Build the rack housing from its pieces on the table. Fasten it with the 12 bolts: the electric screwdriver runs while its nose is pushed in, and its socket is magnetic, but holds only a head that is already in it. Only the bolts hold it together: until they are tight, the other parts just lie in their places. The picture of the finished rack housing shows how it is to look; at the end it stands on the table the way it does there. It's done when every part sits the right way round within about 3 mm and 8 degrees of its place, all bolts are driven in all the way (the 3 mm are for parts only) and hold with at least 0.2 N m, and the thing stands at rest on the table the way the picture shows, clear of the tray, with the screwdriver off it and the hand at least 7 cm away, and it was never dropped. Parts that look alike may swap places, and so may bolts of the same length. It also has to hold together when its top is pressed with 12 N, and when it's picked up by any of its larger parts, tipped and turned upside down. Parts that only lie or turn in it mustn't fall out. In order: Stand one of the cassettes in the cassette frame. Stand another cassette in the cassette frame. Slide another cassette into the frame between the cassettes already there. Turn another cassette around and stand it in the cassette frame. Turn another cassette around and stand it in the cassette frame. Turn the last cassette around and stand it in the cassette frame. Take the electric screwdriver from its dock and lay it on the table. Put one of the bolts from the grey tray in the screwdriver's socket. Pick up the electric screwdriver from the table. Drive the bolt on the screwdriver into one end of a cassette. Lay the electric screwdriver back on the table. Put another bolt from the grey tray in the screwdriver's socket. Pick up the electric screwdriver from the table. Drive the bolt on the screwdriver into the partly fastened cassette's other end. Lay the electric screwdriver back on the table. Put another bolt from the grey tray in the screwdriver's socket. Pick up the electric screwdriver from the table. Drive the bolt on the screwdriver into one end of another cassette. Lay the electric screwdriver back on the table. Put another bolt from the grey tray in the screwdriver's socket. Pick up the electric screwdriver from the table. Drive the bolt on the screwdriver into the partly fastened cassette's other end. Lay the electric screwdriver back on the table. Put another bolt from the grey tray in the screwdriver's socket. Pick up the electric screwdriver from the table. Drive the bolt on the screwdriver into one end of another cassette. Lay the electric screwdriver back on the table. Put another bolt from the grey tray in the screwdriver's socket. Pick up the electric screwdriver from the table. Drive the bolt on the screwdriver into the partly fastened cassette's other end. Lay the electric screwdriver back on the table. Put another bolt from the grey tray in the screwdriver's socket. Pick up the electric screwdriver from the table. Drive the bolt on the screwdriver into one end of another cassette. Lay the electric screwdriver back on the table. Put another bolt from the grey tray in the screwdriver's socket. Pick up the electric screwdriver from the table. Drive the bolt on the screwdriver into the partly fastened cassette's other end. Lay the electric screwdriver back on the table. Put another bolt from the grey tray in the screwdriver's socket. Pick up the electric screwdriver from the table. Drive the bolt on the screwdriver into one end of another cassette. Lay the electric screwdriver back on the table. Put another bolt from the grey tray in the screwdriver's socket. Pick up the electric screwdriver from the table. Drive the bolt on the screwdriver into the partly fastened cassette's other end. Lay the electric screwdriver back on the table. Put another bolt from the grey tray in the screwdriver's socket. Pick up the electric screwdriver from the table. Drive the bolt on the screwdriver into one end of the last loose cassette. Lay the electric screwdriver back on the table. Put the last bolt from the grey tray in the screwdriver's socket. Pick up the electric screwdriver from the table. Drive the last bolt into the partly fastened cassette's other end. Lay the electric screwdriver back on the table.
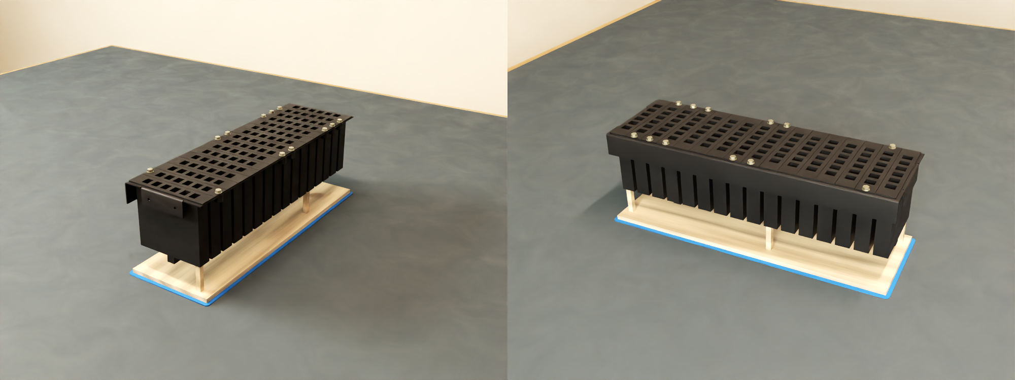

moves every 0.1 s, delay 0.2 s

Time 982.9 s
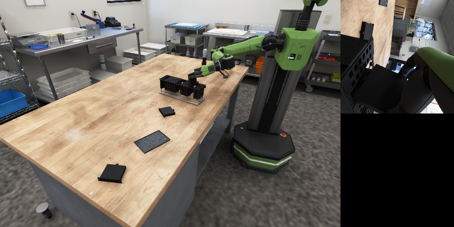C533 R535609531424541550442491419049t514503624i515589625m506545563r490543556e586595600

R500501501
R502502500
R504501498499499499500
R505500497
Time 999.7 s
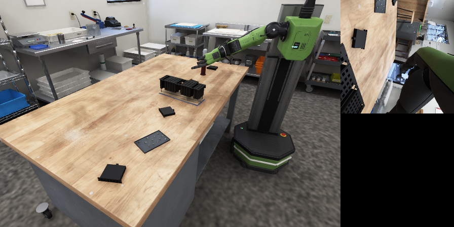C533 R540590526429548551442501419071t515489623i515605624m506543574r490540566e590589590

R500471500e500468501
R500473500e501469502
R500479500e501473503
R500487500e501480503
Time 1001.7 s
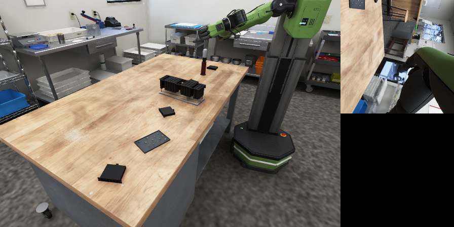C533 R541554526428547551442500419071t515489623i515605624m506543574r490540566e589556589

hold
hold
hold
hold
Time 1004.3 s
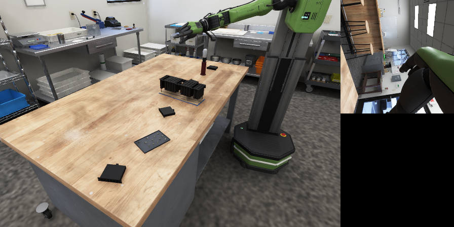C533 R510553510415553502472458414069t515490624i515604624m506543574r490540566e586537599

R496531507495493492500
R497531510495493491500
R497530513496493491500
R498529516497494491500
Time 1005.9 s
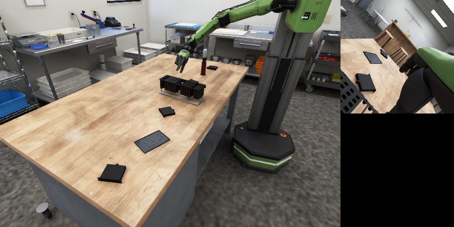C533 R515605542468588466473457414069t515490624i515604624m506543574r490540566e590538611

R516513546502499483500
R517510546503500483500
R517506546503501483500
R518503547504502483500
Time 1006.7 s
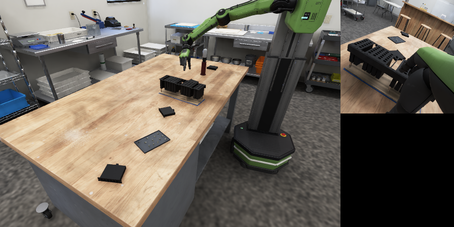C533 R531614582514595471456480412069t515490624i515604624m506543574r490540566e592536618

R507500529506506491500
R502502518506505495500
R500502509504504498500
R500501503
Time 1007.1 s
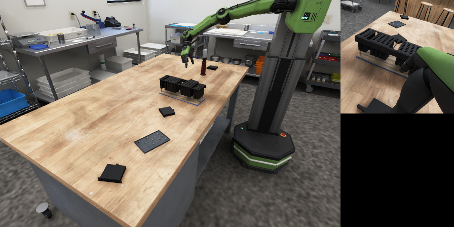C533 R536614599529593477446496416069t515490624i515604624m506543574r490540566e593535621

hold
hold
hold
R500501499
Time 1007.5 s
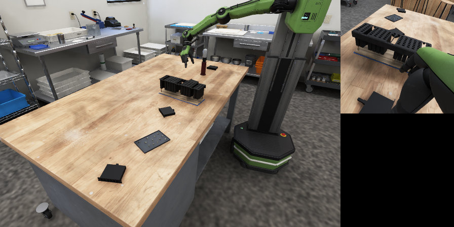C533 R536614602530593479443500418069t515490624i515604624m506543574r490540566e593534622

R501506499e500505500
R501514500e500514500
R500521501e500521500
R499521500e500521500
R499515500
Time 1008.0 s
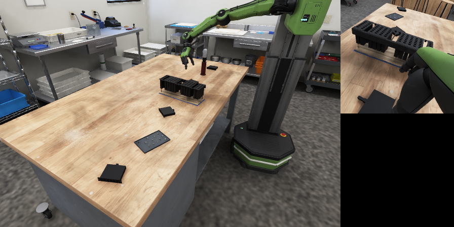C533 R537618601530593480443500418069t515490624i515604624m506543574r490540566e593537622

R500506500
hold
hold
hold
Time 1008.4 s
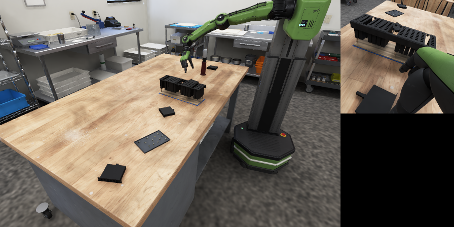C533 R536624602530593480443500418069t515490624i515604624m506543574r490540566e593544622

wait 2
R500501499501500500500
R500506499502501501500
R501511498503501502500
R502517496505501502500
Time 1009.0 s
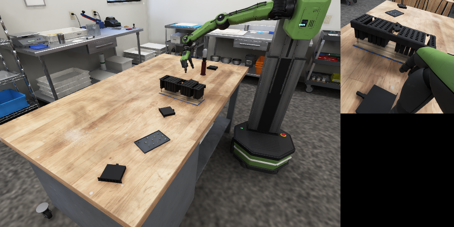C533 R536624602530593480443500418069t515490624i515604624m506543574r490540566e593543622

R503520495506502503500
R503518496505502503500
R503515497504502503500
R503510498503501502500
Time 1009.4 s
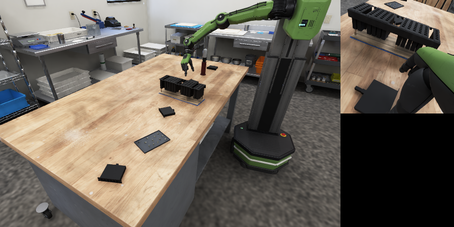C533 R537631600526595486441504419069t515490624i515604624m506543574r490540566e594543623

R503507499502500501500
hold
hold
hold
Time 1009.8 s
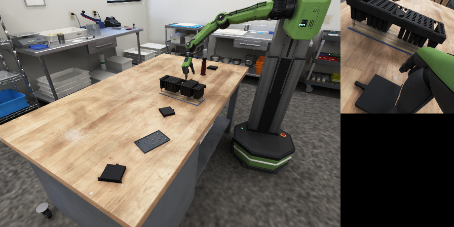C533 R538636600523597490440506420069t515490624i515604624m506543574r490540566e594542623

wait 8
R500501500500501500500
R500505501499502502500
R500511502498504503500
R501516502499505505500
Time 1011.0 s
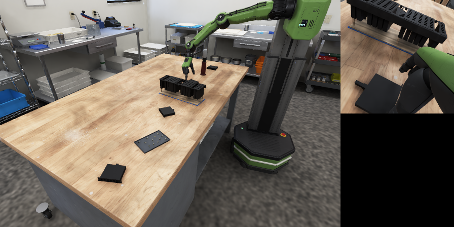C533 R538636599523597490440506421069t515490624i515604624m506543574r490540566e594543623

R501518501500504506500
R501517499502502506500
R502514499504501505500
R501510499503501504500
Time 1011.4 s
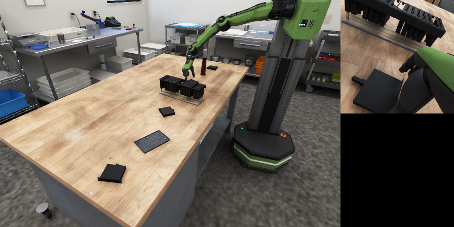C533 R538642600516598487435501424069t515490624i515604624m506543574r490540566e597547626

R500506499502501503500
hold
hold
hold
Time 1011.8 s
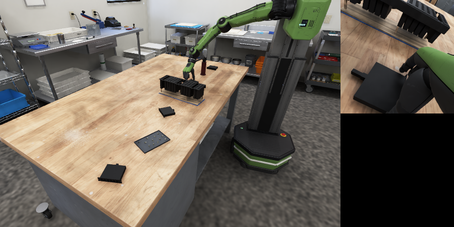C533 R538647600510599491434500425069t515490624i515604624m506543574r490540566e598549627

hold
R501500500t500505501i500498501
Rt500513501i500489501
Rt500514501i500488501
Rt500511500i500488500
hold
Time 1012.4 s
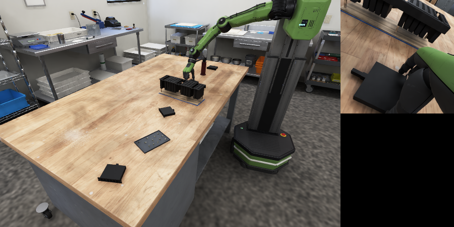C533 R538647600510599491434500425056t515499625i515596626m506543574r490540566e598549627

Rt500501500i500497501
Rt500506501i500493501m500500497r500500498
Rt500508501i500492501r500500497
Rt500510500i500490500m500500497
Rt500510500m500500497r500500497
Rm500500497r500500497
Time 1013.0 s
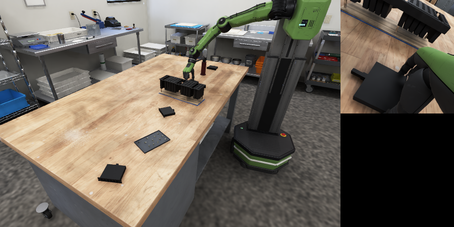C533 R538647600510599491434500425050t515502625i515592626m506544572r490540564e598549627

Ri501491501m500500497
Rm500500497r500501497
Rm500500497
Rt500515500i501485500m500500497r500501498
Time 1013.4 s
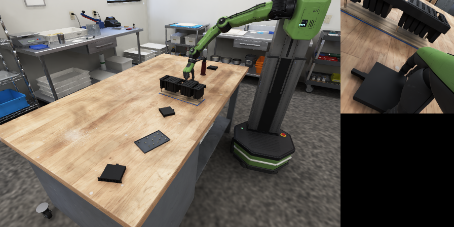C533 R538647600510599491434500425050t515503625i515591625m506544568r490540560e598549627

Rt501525499i502474499m500501498r500501499
Rt501529498i502470498m500501498r500501499
Rt502531497i502470497r500501499
Rr500501498
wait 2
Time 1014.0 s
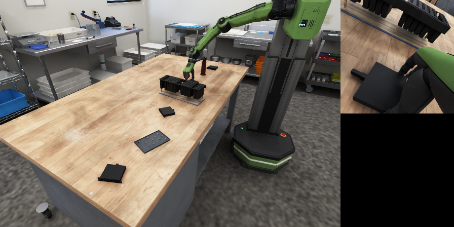C533 R538647600510599491434500425049t515504625i515590626m506545563r490542557e598549627

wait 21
Rt502531497
hold
hold
hold
hold
hold
R500496500
R500489500
R500481500e500482500
R501475500e500476500
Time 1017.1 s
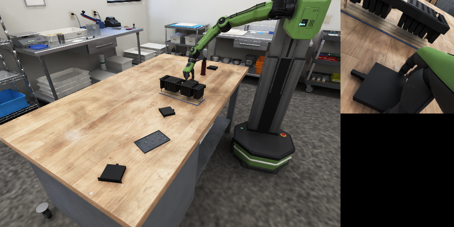C533 R538646600510599491434500425049t515504625i515590626m506545563r490543556e598549627

R501473500e500474500
R501476500e501476500
R501482500
R502491500
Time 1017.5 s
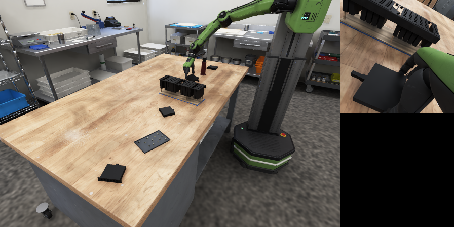C533 R538636600510599491434500425049t515504625i515590626m506545563r490543556e598539626

hold
hold
R499499499
hold
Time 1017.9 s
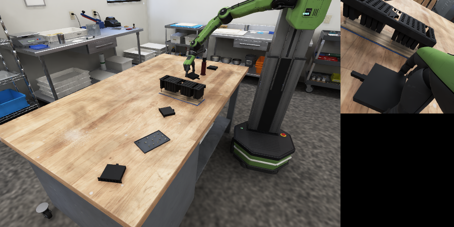C533 R538633600510599491434500425049t515504625i515590626m506545563r490543556e598535627

hold
hold
R498497499500499501500
R490490497502498502500
R480483493504497505500
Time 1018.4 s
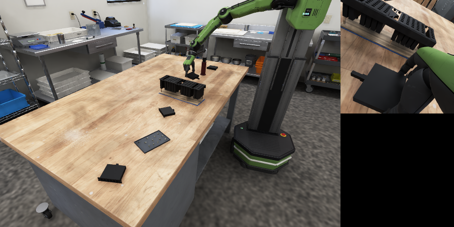C533 R538633600510599491434500425049t515504625i515590626m506545563r490543556e598535626

R471478487507496509500
R467478487508496512500
R470486494509499513500
R474494502509502514500
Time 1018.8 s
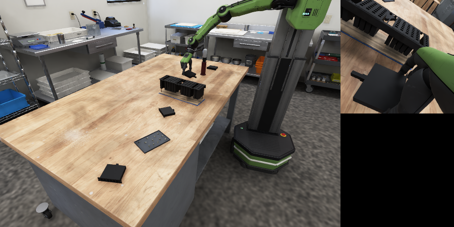C533 R530627597503600498437500422049t515504625i515590626m506545563r490543556e594530623

R476496504508503515500
R476495502508504515500
R476493500508504514500
R476490499509504514500
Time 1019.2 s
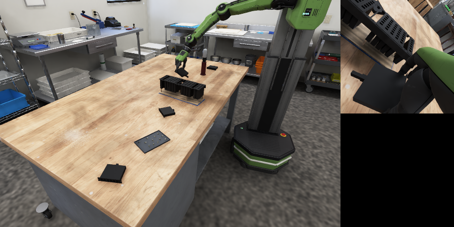C533 R517623597483598511437497423049t515504625i515590626m506545563r490543556e592528620

R477488499509504514500
R479487499508504514500
R480486499508504513500
R481485499509505512500
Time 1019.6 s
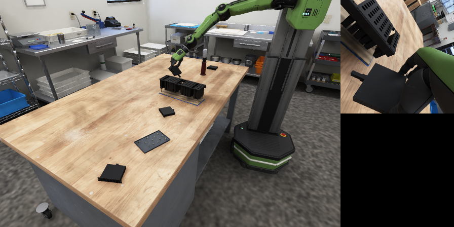C533 R506618598464590525433494426049t515504625i515590626m506545563r490543556e592528618

R482483498509506512500
R484481498510507511500
R486479500510507510500
R488478502509507509500
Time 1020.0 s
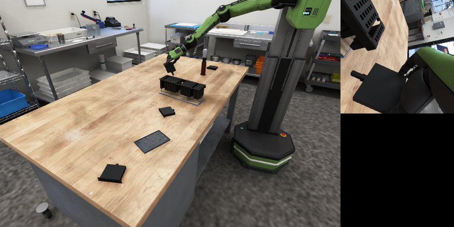C533 R497611598451578539429490430049t515504625i515590626m506545563r490543556e592531616

R490477503509507509500
R491477502510508509500
R493477501510509508500
R495477501510510507500
